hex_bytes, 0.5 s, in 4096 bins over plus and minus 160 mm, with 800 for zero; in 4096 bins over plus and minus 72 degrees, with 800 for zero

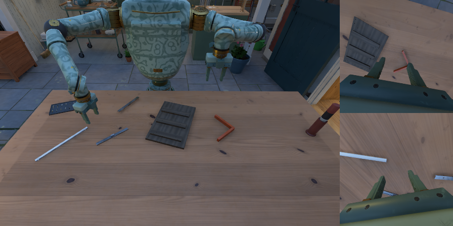R -399 618 610, 0 100 0, 29 0 96, 62. L 225 442 713, 0 100 0, 100 0 0, 60. Base. Camera 690, 1 69 72, 100 -1 0

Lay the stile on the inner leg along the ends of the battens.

8037FD8008008008006FB800800800800800800744824244801
